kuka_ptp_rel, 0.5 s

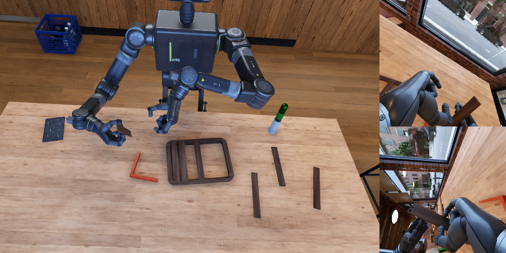R joints 19 31 7 94 114 -71 62, 480 -221 1038, -10 91 41, 82 31 -48, 13, tips 17 28 106, 18 67 107, 6 45 63, -10 43 56, -21 41 51. L joints 88 18 -74 111 44 -77 149, 491 -115 1106, 23 -85 -47, -84 -42 35, 25, tips 17 -19 106, 17 -75 108, 6 -44 74, -10 -40 66, -21 -39 59. Torso joints 284. Base. Camera 1090 2 1881, -61 3 -79, -2 100 6

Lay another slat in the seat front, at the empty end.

R: PTP_REL {A1 3.30, A2 -11.93, A3 -2.30, A4 -1.19, A5 3.98, A6 9.96, A7 7.72}
R: GRIP(0.0)
R: SET_thumb({thumb_x 0.1, thumb_y 1.0, thumb_z -0.3})
L: PTP_REL {A1 -0.88, A2 -6.53, A3 -1.12, A4 -6.27, A5 -3.33, A6 -1.70, A7 3.77}
L: GRIP(25.0)
